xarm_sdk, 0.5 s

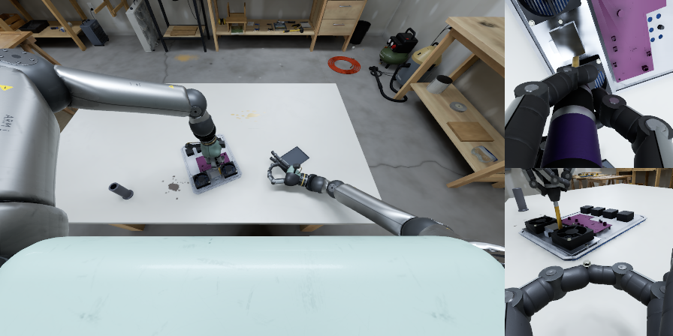R 500 -74 70, 34 94 -3, 94 -34 -1, 0, tips 0 -8 128, 23 84 143, 0 5 131, -23 79 145. L 522 153 124, 7 -3 -100, 100 0 7, 24, tips 0 8 144, 23 -2 147, 0 -33 146, -23 10 140. Base. Head 0 60. Camera 121 -1 749, 50 0 -87, 0 -100 0
right.set_servo_cartesian([500.0, -73.7, 70.2, -170.6, -88.1, 60.5])
right.set_gripper_position(0)
right.move_thumb(0.0, -8.3, 128.0)
right.move_index(23.0, 83.9, 143.2)
right.move_middle(0.0, 5.0, 130.6)
right.move_ring(-23.0, 79.4, 144.8)
left.set_servo_cartesian([522.4, 153.1, 124.2, 176.2, 1.4, 89.6])
left.set_gripper_position(160)
left.move_thumb(0.0, 8.5, 144.2)
left.move_index(23.0, -1.7, 146.8)
left.move_middle(0.0, -33.0, 146.1)
left.move_ring(-23.0, 10.3, 139.8)
base.move(0.0, 0.0, 0.0)
head.move(-0.1, 60.1)

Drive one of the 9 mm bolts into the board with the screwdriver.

right.set_servo_cartesian([500.1, -73.7, 70.2, -170.2, -88.1, 60.1])
right.set_gripper_position(4)
right.move_thumb(0.0, -2.9, 123.5)
right.move_index(23.0, 88.6, 140.0)
right.move_middle(0.0, 0.3, 129.4)
right.move_ring(-23.0, 79.1, 145.0)
left.set_servo_cartesian([521.4, 153.4, 120.7, 176.2, 1.6, 89.6])
left.set_gripper_position(62)
left.move_thumb(0.0, -8.6, 135.2)
left.move_index(23.0, -0.8, 146.4)
left.move_middle(0.0, -5.8, 137.5)
left.move_ring(-23.0, 10.6, 139.8)
base.move(0.0, -0.1, 0.0)
